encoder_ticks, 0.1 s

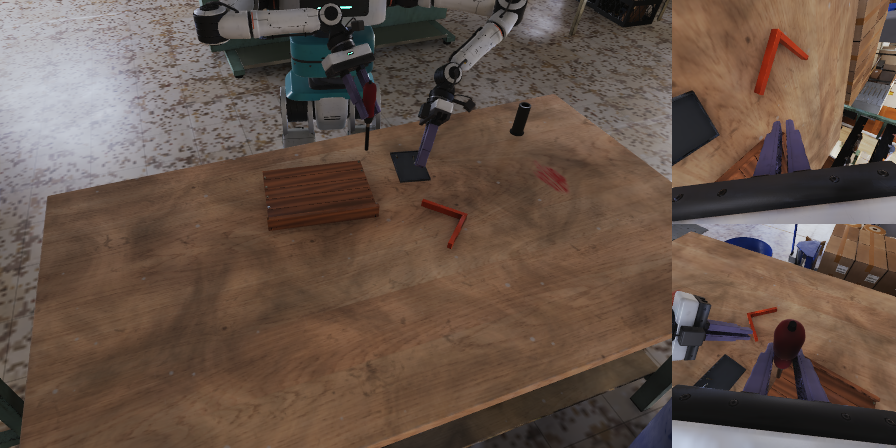R joints 94 20 -88 113 -127 73 -110, 512 61 1025, 62 35 -70, 49 -87 0, 29. L joints 87 65 -111 116 35 -29 -11, 554 207 882, 68 -36 -64, 71 7 70, 8. Torso joints 349. Base. Camera 1592 -123 1693, -71 6 -70, 9 100 0
3122,2279,1045,3336,601,2876,797,29,3036,2787,785,3368,2449,1716,1920,8,349,0,0,2048

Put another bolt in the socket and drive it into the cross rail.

3122,2279,1045,3337,601,2876,797,1,3045,2801,783,3390,2520,1676,1949,9,349,0,0,2048
